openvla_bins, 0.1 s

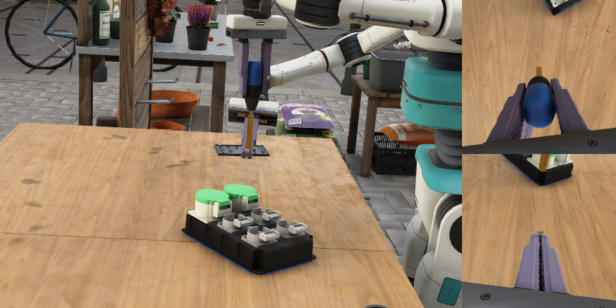R 40 -4 1932, -13 75 -65, -99 -11 7, 3. L 50 -148 1756, -5 96 27, -95 4 -31, 36. Base. Camera 1363, 6 -96 -27

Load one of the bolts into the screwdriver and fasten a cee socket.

129 133 114 114 127 129 0 128 128 128 128 128 128 1 128 128 128
